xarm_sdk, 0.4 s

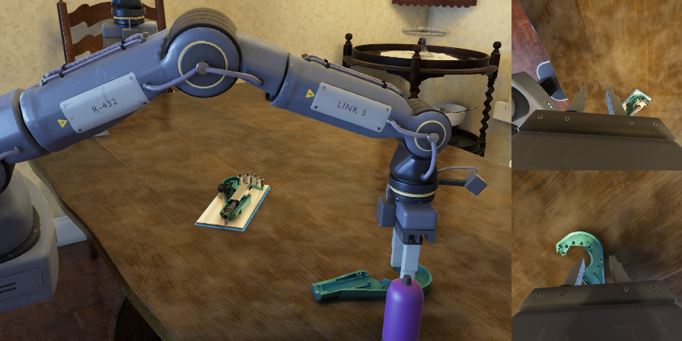R 587 -499 47, 0 0 -100, -53 -85 0, 46. L 431 170 222, -1 -1 -100, 94 -34 0, 36. Base. Camera -16 -1023 511, 50 78 -37, 84 -54 1
right.set_servo_cartesian([586.5, -499.3, 47.1, 179.8, 0.1, -31.7])
right.set_gripper_position(356)
left.set_servo_cartesian([430.9, 170.2, 221.7, -179.7, 0.4, 70.2])
left.set_gripper_position(281)
base.move(0.0, 0.0, 0.0)

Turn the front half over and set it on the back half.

right.set_servo_cartesian([582.9, -498.2, 22.8, 180.3, -0.2, -31.7])
left.set_servo_cartesian([430.9, 170.3, 221.7, -179.7, 0.4, 70.4])
